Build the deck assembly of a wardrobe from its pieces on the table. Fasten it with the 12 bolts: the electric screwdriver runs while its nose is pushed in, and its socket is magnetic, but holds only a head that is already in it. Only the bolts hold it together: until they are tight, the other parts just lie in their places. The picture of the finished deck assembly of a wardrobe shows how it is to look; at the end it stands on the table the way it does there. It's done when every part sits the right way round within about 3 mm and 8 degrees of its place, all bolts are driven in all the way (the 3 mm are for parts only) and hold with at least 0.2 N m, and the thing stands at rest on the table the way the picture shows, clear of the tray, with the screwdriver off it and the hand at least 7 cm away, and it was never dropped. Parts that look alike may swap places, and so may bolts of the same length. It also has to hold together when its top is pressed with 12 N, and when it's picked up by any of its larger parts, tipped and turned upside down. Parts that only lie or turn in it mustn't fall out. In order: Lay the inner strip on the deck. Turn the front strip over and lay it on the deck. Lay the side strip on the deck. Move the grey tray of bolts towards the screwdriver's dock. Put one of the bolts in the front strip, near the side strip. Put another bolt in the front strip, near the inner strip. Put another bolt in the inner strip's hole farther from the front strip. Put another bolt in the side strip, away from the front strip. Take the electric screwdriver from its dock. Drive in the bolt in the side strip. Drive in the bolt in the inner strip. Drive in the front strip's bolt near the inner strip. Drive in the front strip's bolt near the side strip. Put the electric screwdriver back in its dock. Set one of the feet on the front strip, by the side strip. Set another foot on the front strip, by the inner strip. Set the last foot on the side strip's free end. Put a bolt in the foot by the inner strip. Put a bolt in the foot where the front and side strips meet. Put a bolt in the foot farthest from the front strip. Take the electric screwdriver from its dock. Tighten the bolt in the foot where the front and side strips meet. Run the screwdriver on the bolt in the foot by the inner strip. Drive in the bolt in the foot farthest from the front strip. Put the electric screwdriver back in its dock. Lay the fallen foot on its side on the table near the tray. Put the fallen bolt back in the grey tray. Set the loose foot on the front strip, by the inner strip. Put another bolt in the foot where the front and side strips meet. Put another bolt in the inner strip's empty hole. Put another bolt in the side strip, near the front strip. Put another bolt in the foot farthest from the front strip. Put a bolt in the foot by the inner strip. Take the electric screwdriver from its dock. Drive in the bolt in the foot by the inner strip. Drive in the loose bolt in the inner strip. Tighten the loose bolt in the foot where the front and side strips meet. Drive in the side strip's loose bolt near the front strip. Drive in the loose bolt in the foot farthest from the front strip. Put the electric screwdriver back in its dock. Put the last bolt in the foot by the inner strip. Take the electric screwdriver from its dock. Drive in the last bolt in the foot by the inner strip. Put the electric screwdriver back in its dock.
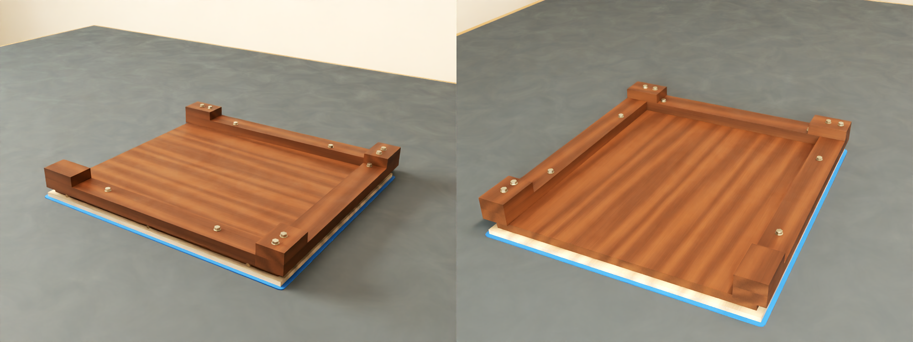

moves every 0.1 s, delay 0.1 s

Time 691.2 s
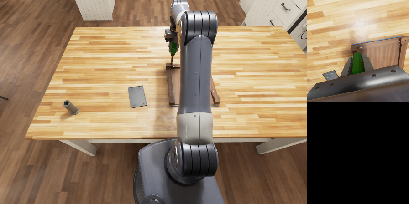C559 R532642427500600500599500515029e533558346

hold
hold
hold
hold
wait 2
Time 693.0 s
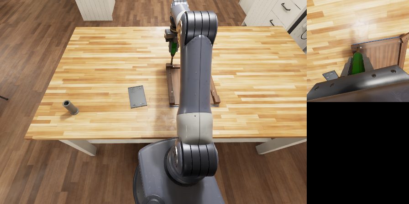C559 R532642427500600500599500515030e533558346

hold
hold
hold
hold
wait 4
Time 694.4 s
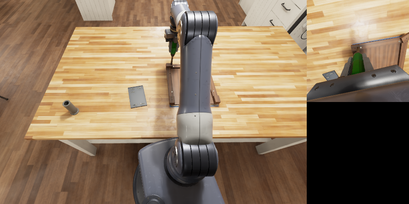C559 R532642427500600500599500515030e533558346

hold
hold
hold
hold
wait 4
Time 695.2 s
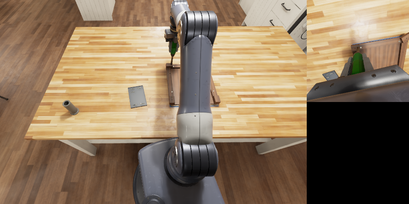C559 R532642427500600500599500515030e533558346

R500505499
R500503499
R499500499
R499497498
R502494498
R507491499
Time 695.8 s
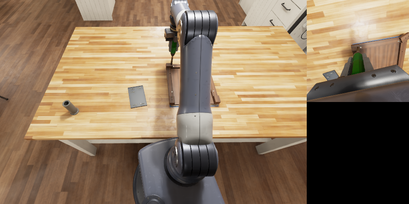C559 R532640426500600500599500515030e532558345

R516486499
R526487499
R534491500
R542495500
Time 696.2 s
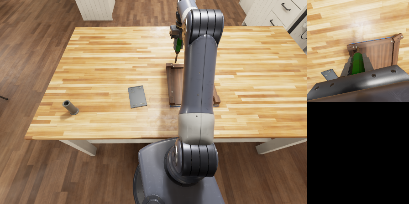C559 R542636427500600499599500515030e538557345

R547496500
R549497499
R549496499
R548496500
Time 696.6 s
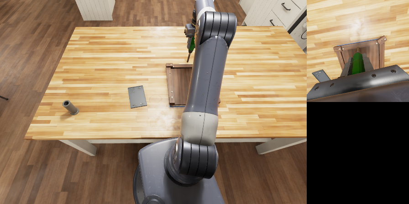C559 R560635427499600499599501515030e545559345

R547497501
R547497501
R544497500
R537499499
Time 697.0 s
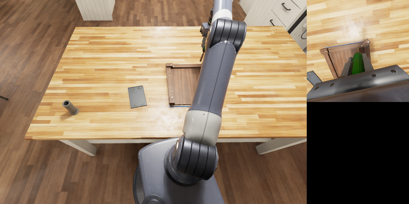C559 R583634428499600500599501515030e558567347

R527502499
R518505500
R510505500
R504503500
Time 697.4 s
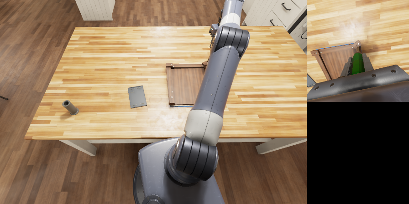C559 R592636428499600500599501515030e562572349

R500502499
hold
hold
hold
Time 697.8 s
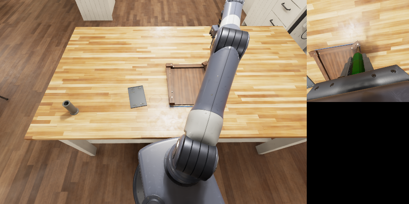C559 R592637428500600500599500515030e562573349

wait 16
R500499499
R499501499
R499504499500499500500
R500506499
R500506499
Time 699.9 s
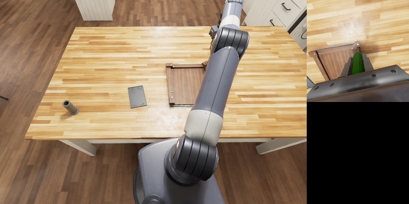C559 R592639428500600500599500516030e562573349

R500505498
R499505498
R500506499
R500506499
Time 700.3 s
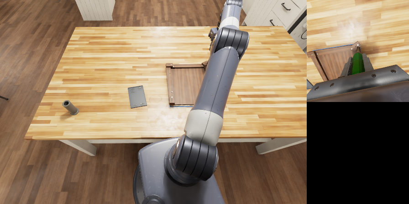C559 R592641428500600500599500516030e563573349

hold
hold
hold
hold
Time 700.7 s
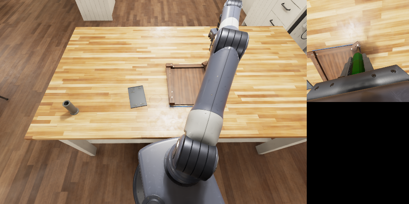C559 R592642428500600500599500516030e563573349

hold
hold
hold
hold
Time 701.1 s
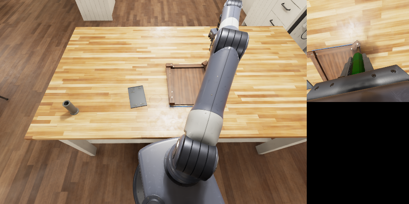C559 R592642428500600499599500516030e563574350

R500504499
hold
hold
hold
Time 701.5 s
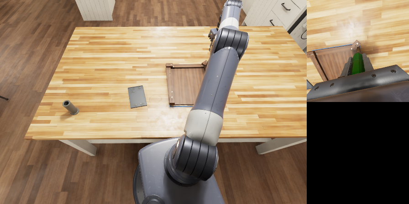C559 R592642428499600499599501516030e563574350

hold
hold
hold
hold
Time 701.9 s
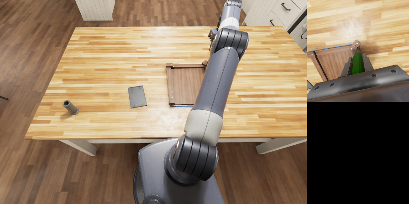C559 R592642428500600500599500516030e563573350

hold
hold
hold
hold
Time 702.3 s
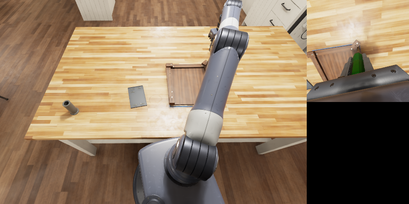C559 R592642428500600500599500516030e563573349

hold
hold
hold
hold
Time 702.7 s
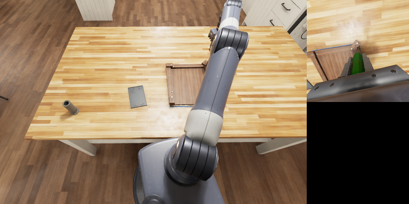C559 R592642428500600500599500516030e563573349

hold
hold
hold
hold
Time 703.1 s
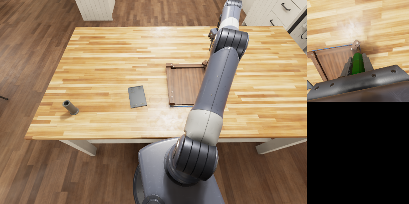C559 R592642428499600500599501516030e563573350

hold
hold
hold
hold
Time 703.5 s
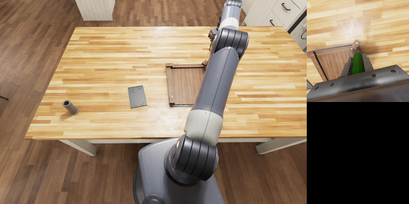C559 R592642428500600500599500516030e563573349

hold
hold
hold
hold
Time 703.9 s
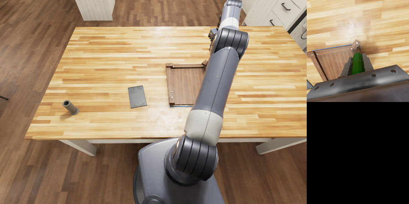C559 R592642428500600500599500516030e563573349

hold
hold
hold
hold
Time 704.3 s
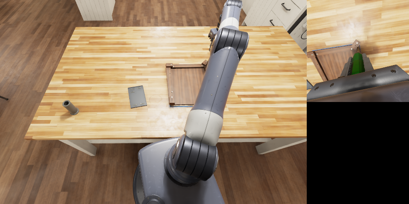C559 R592642428500600500599500516030e563573349

hold
hold
hold
hold
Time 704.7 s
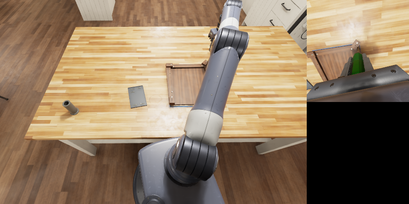C559 R592642428500600500599500516030e563573349

hold
hold
hold
hold
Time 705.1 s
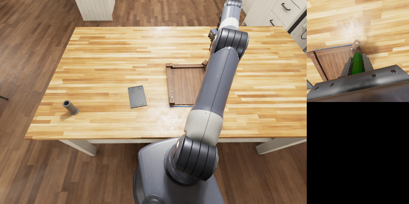C559 R592642428500600500599500516030e563573349

hold
hold
hold
hold
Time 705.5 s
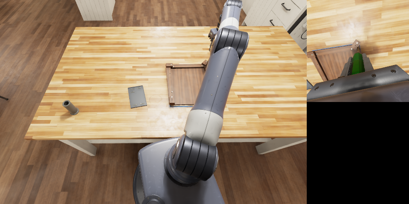C559 R592642428500600500599500516030e563573349

hold
hold
hold
hold
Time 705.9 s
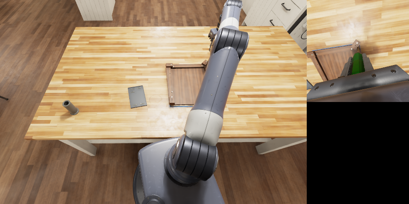C559 R592642428500600500599500516030e563573349

hold
hold
hold
hold
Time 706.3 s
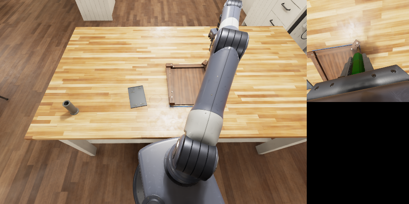C559 R592642428500600500599500516030e563573349

hold
hold
hold
hold
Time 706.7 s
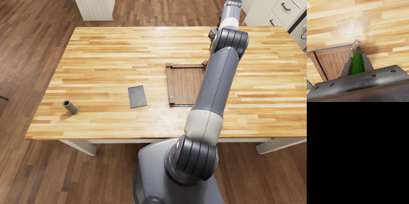C559 R592642428500600500599500516030e563573349

hold
hold
hold
hold
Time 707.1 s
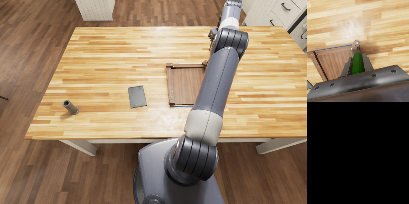C559 R592642428500600500599500516030e563573349

hold
hold
hold
hold
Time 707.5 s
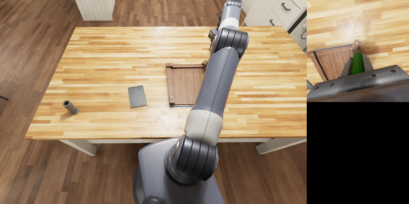C559 R592642428500600500599500516030e563573349

hold
hold
hold
hold
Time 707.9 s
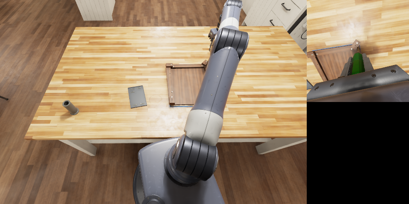C559 R592642428500600500599500516030e563573349

hold
hold
hold
hold
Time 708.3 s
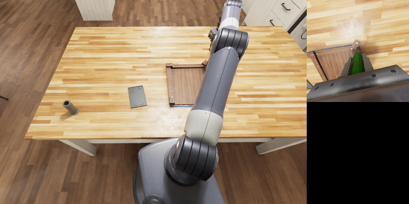C559 R592642428500600500599500516030e563573349

hold
hold
hold
hold
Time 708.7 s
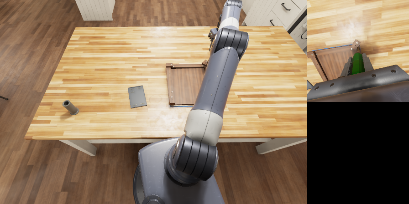C559 R592642428500600500599501516030e563573349

hold
hold
hold
hold
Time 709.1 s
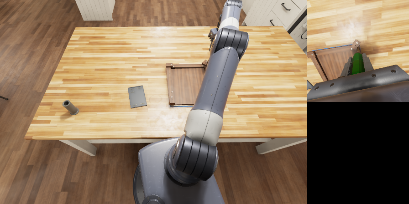C559 R592642428499600500599501516030e563573349

hold
hold
hold
hold
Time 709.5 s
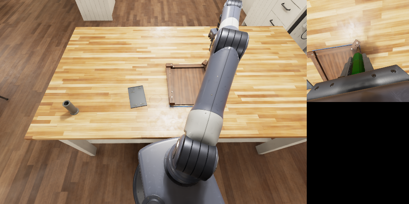C559 R592642428500600500599500516030e563573349

hold
hold
hold
hold
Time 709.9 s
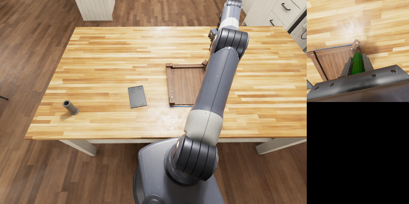C559 R592642428499600500599501516030e563573349

hold
hold
hold
hold
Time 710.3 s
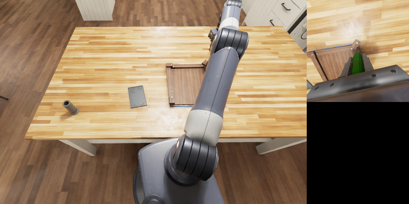C559 R592642428500600500599501516030e563573349

hold
hold
hold
hold
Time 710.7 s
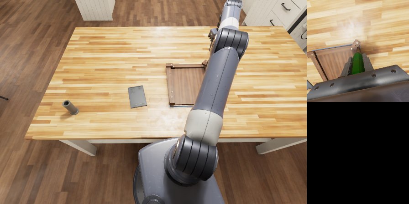C559 R592642428500600500599501516030e563573349

hold
hold
hold
hold
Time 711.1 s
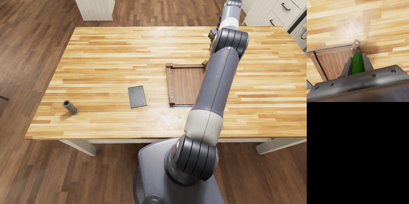C559 R592642428500600500599501516030e563573349

hold
hold
hold
hold
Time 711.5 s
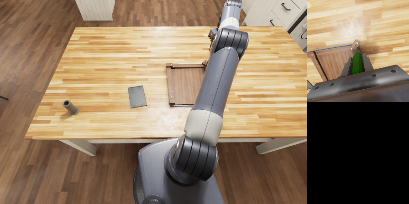C559 R592642428499600500599501516030e563573349

hold
hold
hold
hold
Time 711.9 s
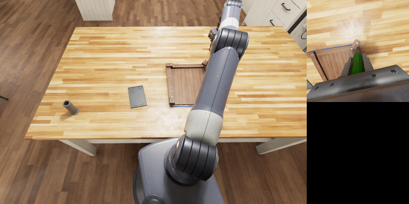C559 R592642428499600500599501516030e563573349

hold
hold
hold
hold
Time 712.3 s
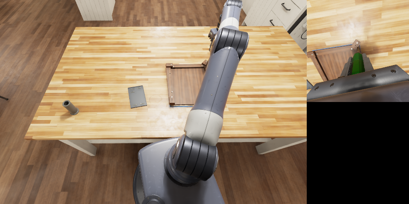C559 R592642428499600500599501516030e563573349

hold
hold
hold
hold
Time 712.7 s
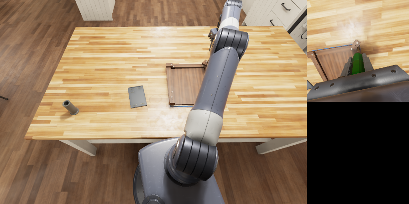C559 R592642428500600500599500516030e563573349

R499502499
hold
R498502500
R498502500
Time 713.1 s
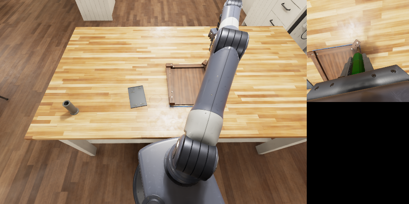C559 R592641428500600500599500516030e563573349

R498501499
hold
R498502499
R498502499
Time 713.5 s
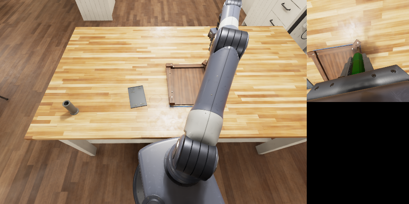C559 R591641428500600500599500516030e562573349

R498501499
R498501499
R497502499
hold
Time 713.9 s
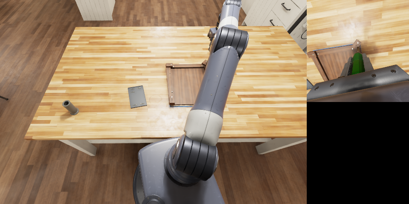C559 R591641428500600500599500516030e562572349

R498501499
hold
hold
hold
hold
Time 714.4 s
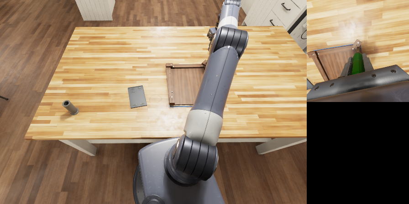C559 R590641428500600500599500516030e562572349

hold
hold
hold
hold
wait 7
